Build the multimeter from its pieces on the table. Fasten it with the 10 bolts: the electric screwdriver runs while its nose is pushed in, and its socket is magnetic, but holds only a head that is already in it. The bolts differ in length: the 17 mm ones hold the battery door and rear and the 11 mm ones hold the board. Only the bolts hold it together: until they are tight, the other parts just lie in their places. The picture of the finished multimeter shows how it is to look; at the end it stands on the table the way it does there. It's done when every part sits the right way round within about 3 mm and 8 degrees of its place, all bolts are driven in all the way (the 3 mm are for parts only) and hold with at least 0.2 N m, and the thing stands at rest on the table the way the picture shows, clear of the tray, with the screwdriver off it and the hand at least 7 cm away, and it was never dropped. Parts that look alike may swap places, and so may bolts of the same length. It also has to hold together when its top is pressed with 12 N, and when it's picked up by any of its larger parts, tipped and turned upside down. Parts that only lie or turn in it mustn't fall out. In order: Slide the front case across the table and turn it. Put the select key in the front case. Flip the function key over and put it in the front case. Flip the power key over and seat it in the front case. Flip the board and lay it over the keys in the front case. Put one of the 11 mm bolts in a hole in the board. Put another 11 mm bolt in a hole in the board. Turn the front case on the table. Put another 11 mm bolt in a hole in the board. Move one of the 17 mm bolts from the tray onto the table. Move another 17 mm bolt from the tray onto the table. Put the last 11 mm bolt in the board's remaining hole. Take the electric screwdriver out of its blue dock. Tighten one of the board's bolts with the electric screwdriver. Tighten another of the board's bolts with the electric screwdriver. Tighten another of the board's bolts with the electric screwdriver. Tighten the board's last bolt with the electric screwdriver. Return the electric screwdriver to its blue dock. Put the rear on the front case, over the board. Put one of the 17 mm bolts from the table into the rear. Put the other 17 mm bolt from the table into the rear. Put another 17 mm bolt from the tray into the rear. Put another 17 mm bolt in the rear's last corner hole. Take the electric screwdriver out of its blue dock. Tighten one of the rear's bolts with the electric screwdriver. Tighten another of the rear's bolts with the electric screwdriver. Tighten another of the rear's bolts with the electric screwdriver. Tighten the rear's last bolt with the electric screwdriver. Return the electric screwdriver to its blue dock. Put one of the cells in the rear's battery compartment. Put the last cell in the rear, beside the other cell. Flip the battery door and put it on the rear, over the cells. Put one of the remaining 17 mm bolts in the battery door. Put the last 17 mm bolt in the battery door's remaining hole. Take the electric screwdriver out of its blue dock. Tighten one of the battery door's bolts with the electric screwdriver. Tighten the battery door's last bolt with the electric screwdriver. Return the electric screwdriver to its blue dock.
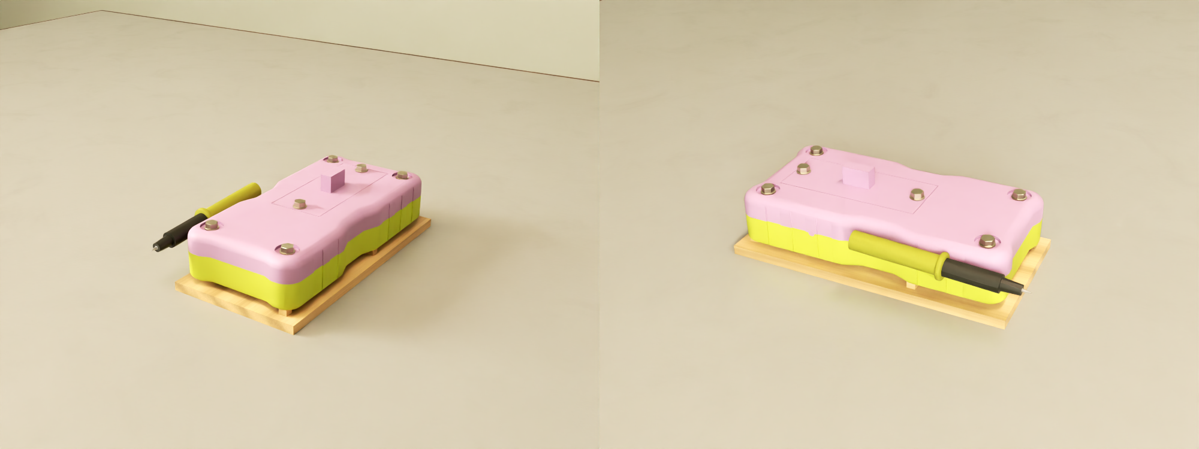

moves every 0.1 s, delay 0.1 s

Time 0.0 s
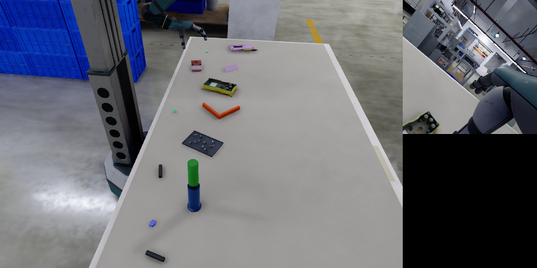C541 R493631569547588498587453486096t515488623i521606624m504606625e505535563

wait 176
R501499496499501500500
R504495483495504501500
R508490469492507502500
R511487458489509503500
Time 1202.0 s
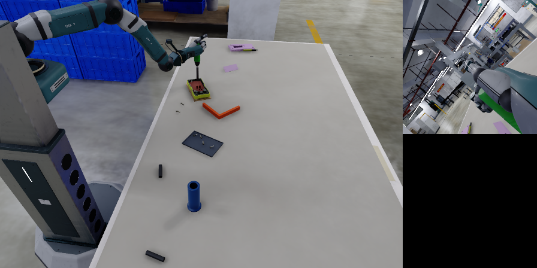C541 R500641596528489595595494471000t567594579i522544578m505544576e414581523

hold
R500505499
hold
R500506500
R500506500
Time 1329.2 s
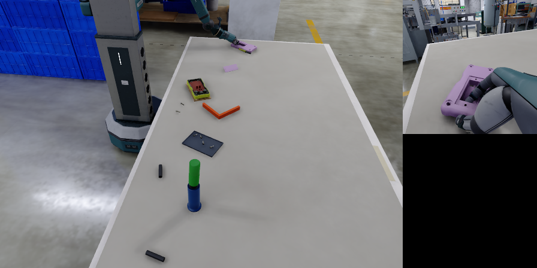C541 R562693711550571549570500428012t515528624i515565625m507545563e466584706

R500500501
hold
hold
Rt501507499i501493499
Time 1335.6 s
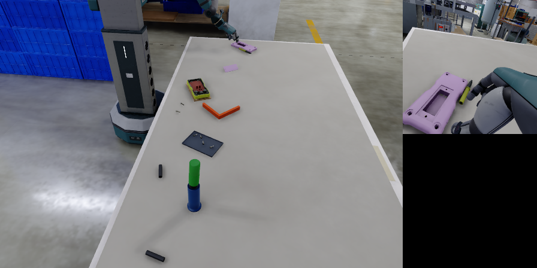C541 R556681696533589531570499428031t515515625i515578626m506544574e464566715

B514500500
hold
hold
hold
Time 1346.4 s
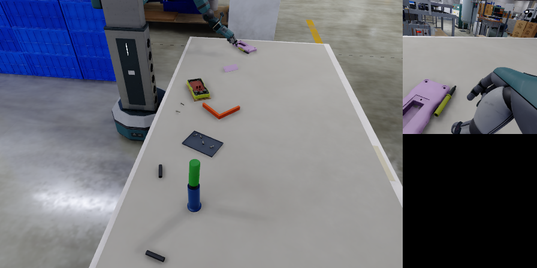C541 R555681682543586527555498417030t515516624i515578626m506543575e462570712

R499499489
hold
hold
hold
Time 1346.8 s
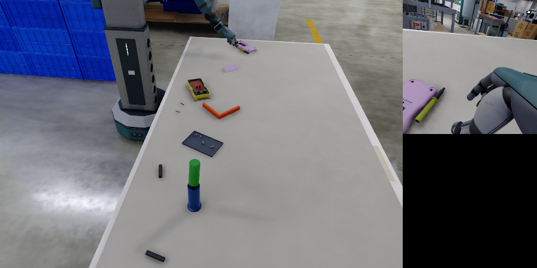C541 R554681676539589525556499417030t515516624i515578626m506543575e461570709

B505500500
B517500500
B533500500
R500499503 B547500500
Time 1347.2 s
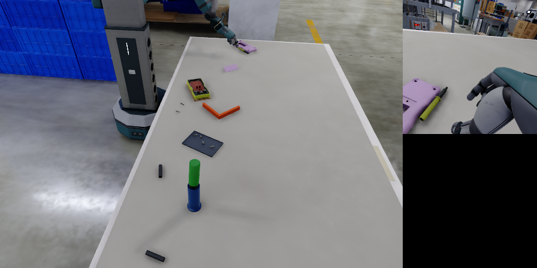C541 R554681678539589525556499417030t515516624i515578626m506543575e462570712

B555500500
B555500500
B549500500
B538500500
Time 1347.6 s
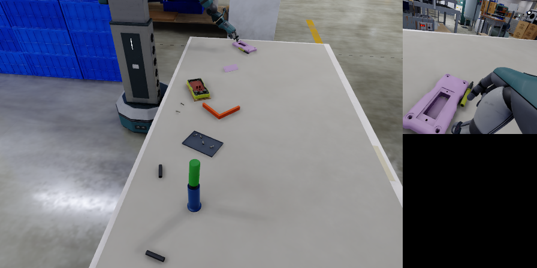C541 R558681702539589525556499417030t515516624i515578626m506543575e465570733

B522500500
hold
hold
hold
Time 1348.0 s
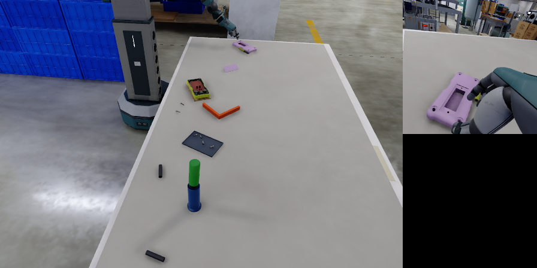C541 R559681709539589525556499417030t515516624i515578626m506543575e466570743

hold
hold
hold
hold
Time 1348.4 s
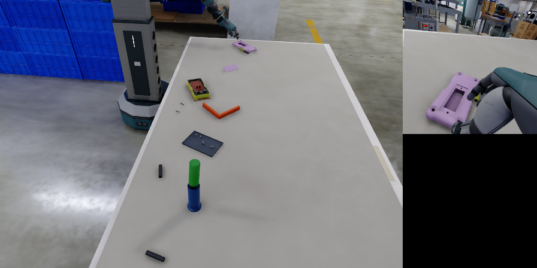C541 R559681709539589525556499417030t515516624i515578626m506543575e466570743

hold
hold
hold
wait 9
R504506503
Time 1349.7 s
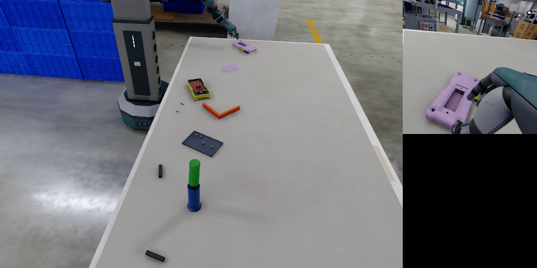C541 R559681709539589525556499417030t515516624i515578626m506543575e466570743

R510513507501499500500
R515520511
R516523511502499499500
R511522508
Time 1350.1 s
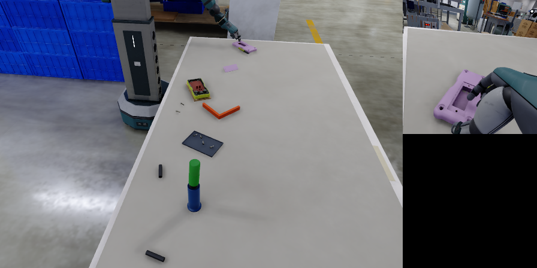C541 R564687713538588527557500418030t515516624i515578626m506543575e468576744

R505518504
R501510501
hold
R500500500
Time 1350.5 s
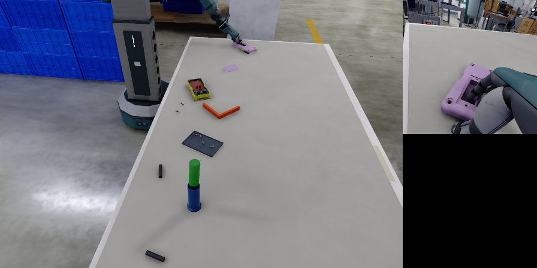C541 R566693714539588528557501418030t515516624i515578626m506543575e469585745

Rt500504500i500496500
Rt500512500i500487500
Rt500512500i500487500
Rt500511500i501487500
Rt500508500
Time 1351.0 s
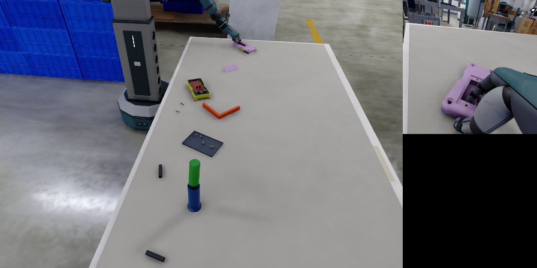C541 R566693714539588528557501418016t515525624i515568626m506543575e470585745

Rt500501499i500495498m500500499
Rt500506497i501491496m500500497
Rt501511496i502486495
Rt501512497i502488497m500500497
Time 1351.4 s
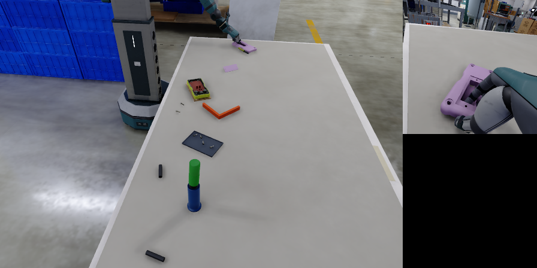C541 R566693714539588528557501418013t515526624i515564625m506544573e470585745

Rt501513497i502488497m500500497
Rm500500497
Rm500500497
Rm500500497
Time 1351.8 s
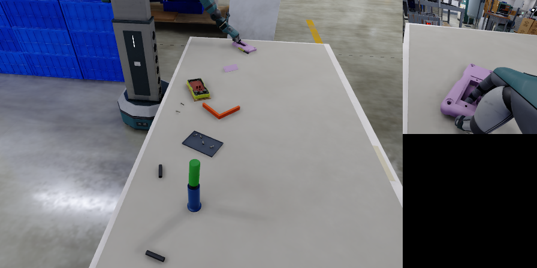C541 R566693714539588528557501418012t515527624i516563625m507544569e470585745

Rm500500497
Rm500500497
Rm500500497
R500500500500501499500
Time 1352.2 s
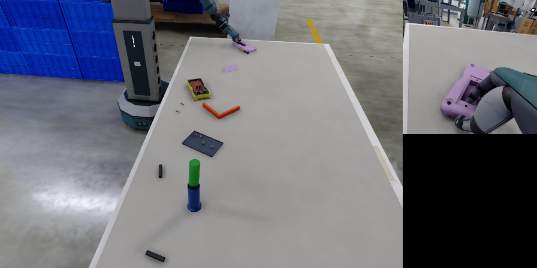C541 R566693714539588528557501418012t515527624i516563625m507544565e470585745

R501500501502503496500m500501498
R501501502504505494500
R502501502504506493500
R502501502505506492500
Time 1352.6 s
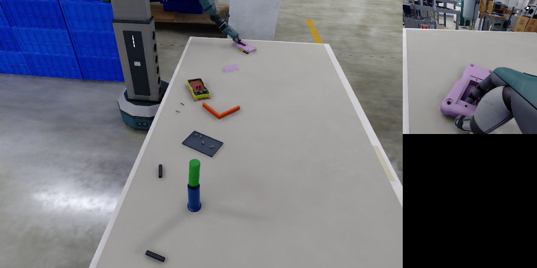C541 R566693715545584529553500415012t515527624i516564625m507545563e470585745

R502501502505506492500
R502501501505506492500
R502501501505506491500t502512497
R502502502504505491500
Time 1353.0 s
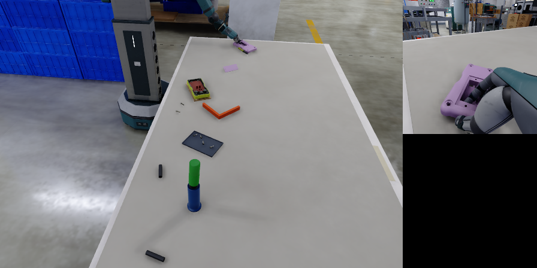C541 R568693715557576530545501411013t515527624i516564625m507545563e470587746

R502502502504504492500
R501501501504504493500
hold
hold
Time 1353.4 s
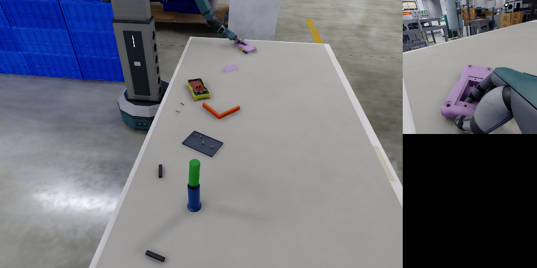C541 R569693716567568530540501408013t515527624i516564626m507545563e470590746

hold
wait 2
Rt501506499i500494498
Rt499500500i500499500
Rt500498500i500502500
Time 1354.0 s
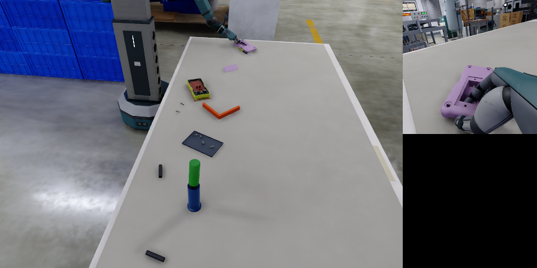C541 R569693716567568530540501408013t515526624i516564625m507545563e470590746

Rt500496500i500504500
R500500500t500491500i500510500m500499503
Rt500493500i500511499m500499506
Rt501497500i500510499m500500506
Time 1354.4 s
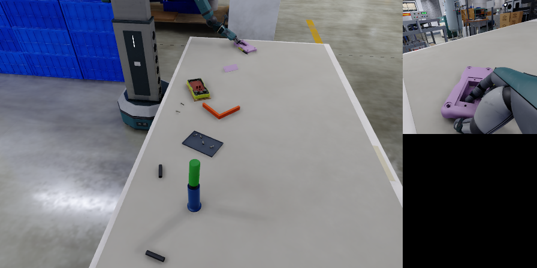C541 R569693716567568530540501408023t515520624i516571626m507544565e470590746

Rm500500506
Rt500501500i499503500m500500505
Rm500500504
R500494500t500498500i499503500
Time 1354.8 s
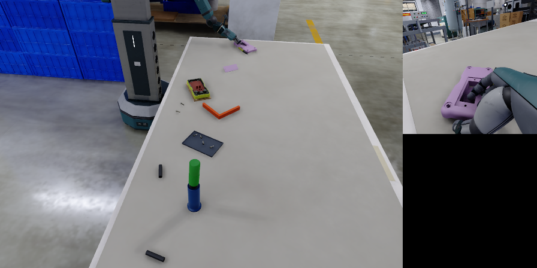C541 R569693716567568530540501408027t515519624i515579625m507544572e470590746

R499484500i500502500m499500502
R493478497t500497500
R482479493499501500500i500498500
R475485490498502501500
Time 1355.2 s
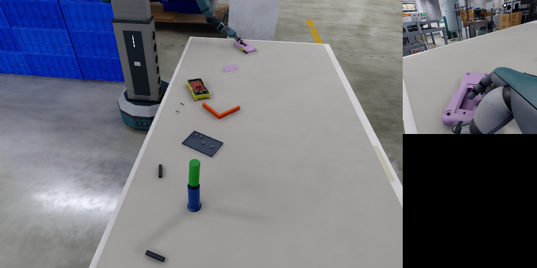C541 R567687715567568529539500408031t515517624i515581625m506544575e470584746

R476491490
R484496493499501501500
R493499497
hold
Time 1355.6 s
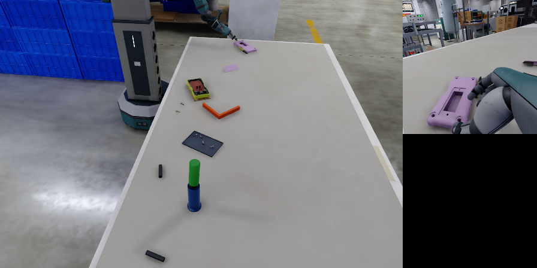C541 R558683711567569526537499407030t515516624i515579625m506544575e467575743

hold
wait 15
R501499502498498501500t500498500i500501500
R503499506495495503500
R506498511492492505500t500496500i500503500
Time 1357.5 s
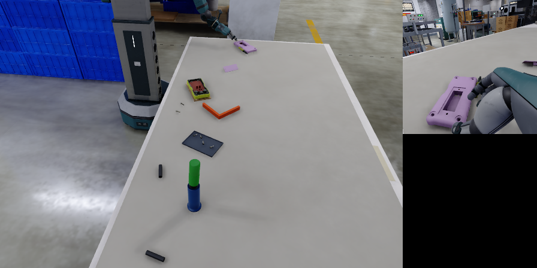C541 R558683711567570526537499407030t515516624i515579625m506544575e467575743

R508497514489489506500
R509497515488488507500t500496500i500503500
R509497516488487507500
R509498516488487507500t500496500i500504500
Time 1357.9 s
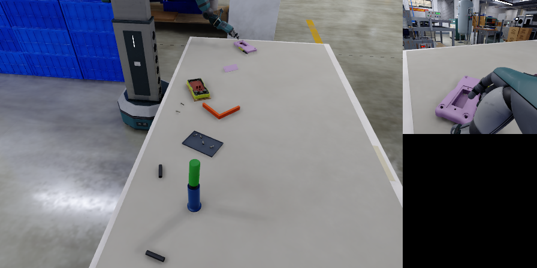C541 R561683716557579524551489415036t515512624i515582625m506544575e468574746

R509498516488487506500
R509497516488487506500t500496500i500504500
R508497517488487506500
R508497516488487506500t500496500i500503500
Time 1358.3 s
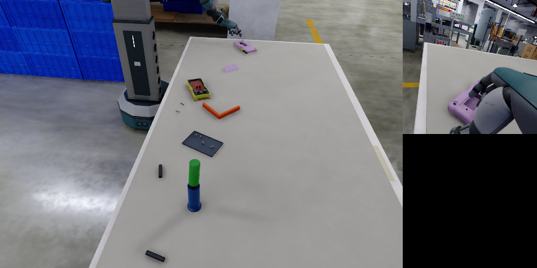C541 R564682723545588519567481429042t515508624i515586625m506544575e469573749

R508498517488487506500
R509498517488486506500t500497500i500504500
R508498516488486506500
R508498517488486505500t500496500i500504500
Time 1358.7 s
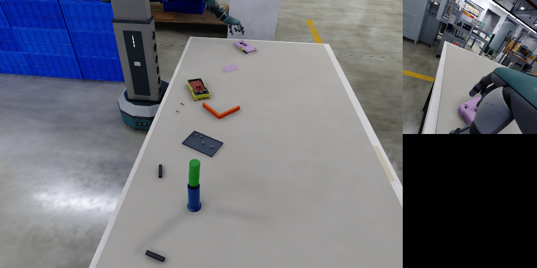C541 R567682728535593512580477444047t515504624i515589625m506544575e471572753

R508498517488486505500t500497500
R508499517488486505500t500496500i500503500
R508498517488486505500
R508498517488486504500t500496500i500503500
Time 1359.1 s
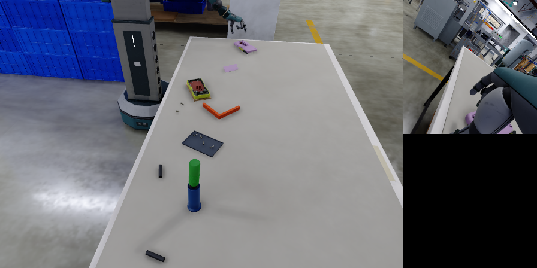C541 R570681735525597499592476468054t515500624i515594625m506544575e472573757

R508498517488486504500
R508499517488486504500t500497500i500504500
R507499516489486505500
R507499517489486504500t500497500i500503500
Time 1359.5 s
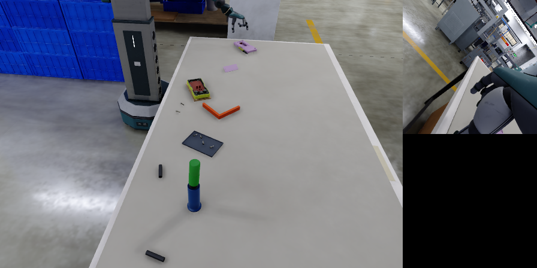C541 R573681740521597488597478489059t515496624i515597625m506544575e473573760

R508499517488486504500
R508499517488486504500t501496500i501503500
R507499517488486504500
R506499517488486503500t500497499i500503499
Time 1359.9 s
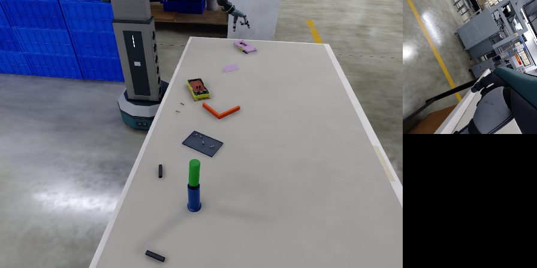C541 R577680747518595474598485515066t515492624i515602625m506544575e474575764

R507499517488486503500
R506499516489486503500t500497499i500503499
R506499515490487503500
R504499513492490502500
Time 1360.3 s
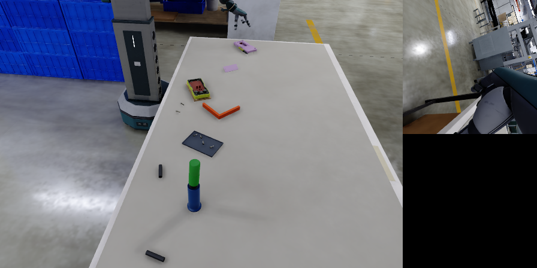C541 R579680753520590462593495536069t515489623i515602625m506544575e475577768

R502499507496494501500
hold
R500500500500500500500
hold
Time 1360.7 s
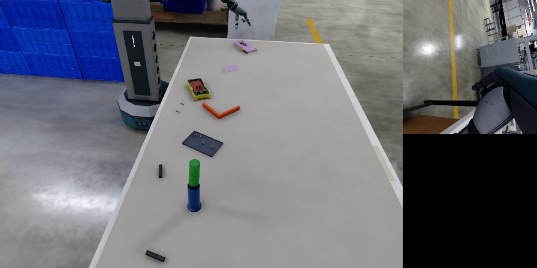C541 R581680757522588457589500545073t515487623i515606624m506544575e475578770

B499500500
R500500500 B492500500
B479500500
B464500499
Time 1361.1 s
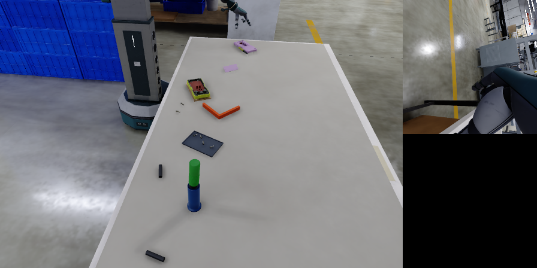C541 R581680756522588457589500545073t515487623i515606624m506544575e475578769

B452500499
R500500498 B443500499
B439500499
B439500499
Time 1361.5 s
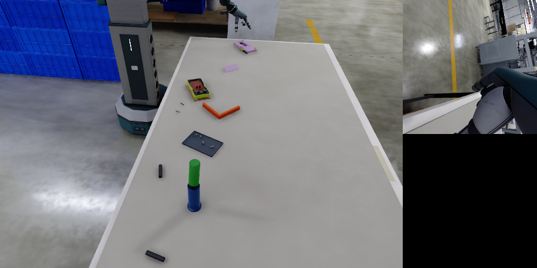C541 R578680737522588457589500545073t515487623i515606624m506544575e472578750

B443500499
B451500500
R500500502 B463500500
B478500500
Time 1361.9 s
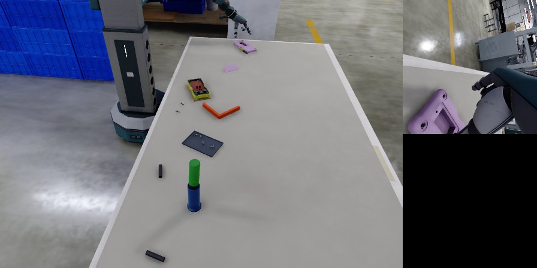C541 R574680713522588457589499545073t515487623i515606624m506544575e469578727

hold
hold
hold
hold
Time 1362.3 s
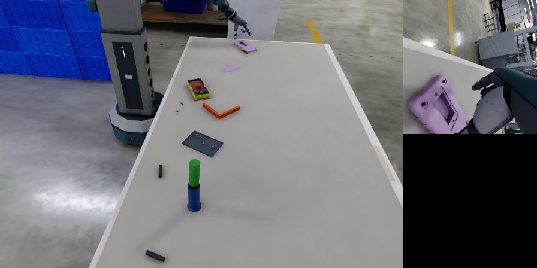C541 R574680708522588457589500545073t515487623i515606624m506544575e468578722

hold
hold
hold
hold
